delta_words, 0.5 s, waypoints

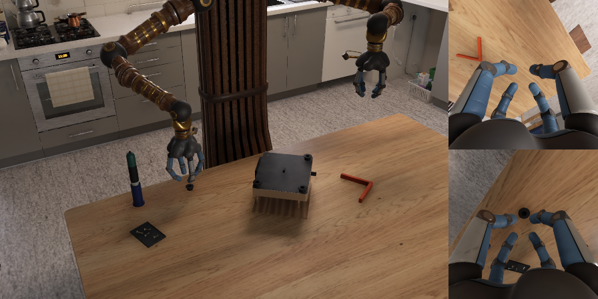R -188 993 1473, 0 100 0, 43 0 -90, 44, tips 0 -32 179, 32 0 179, 0 32 179, -32 0 178. L 574 773 1724, 0 100 0, -43 0 90, 44, tips 0 32 179, 32 0 179, 0 -32 179, -32 0 179. Base. Camera 1832, -2 51 86, 100 4 0

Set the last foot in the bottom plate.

R right 5 down 57 away 11 tipaway 0 open 1i500500499m500500500r500500500 L right 0 open 1t500499500i501500500m500499500r500500500
